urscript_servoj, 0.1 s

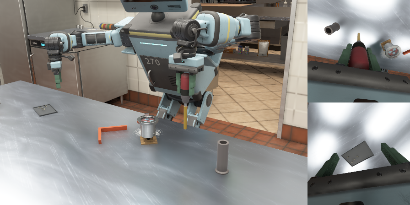R joints 102 72 -70 108 -93 96 -106, 464 -410 157, 0 1 -100, 64 77 0, 109. L joints 152 57 -118 82 107 -94 22, 542 434 283, 1 0 -100, 2 -100 0, 36. Torso joints 388. Base. Camera 1440 1010 630, -73 -59 -34, -62 79 -3
servoj([1.7877, 1.2565, -1.2166, 1.8763, -1.6173, 1.6797, -1.8449]) # right
rq_move(3) # right
servoj([2.6582, 0.9917, -2.0571, 1.4249, 1.8741, -1.6407, 0.3856]) # left
rq_move(172) # left
set_torso([0.388])
set_base([0.000, 0.000, 0.0000])

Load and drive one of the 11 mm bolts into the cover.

servoj([1.7373, 1.2508, -1.2327, 1.7536, -1.6648, 1.6085, -1.9636]) # right
servoj([2.6591, 0.9907, -2.0566, 1.4238, 1.8746, -1.6425, 0.3857]) # left
rq_move(196) # left
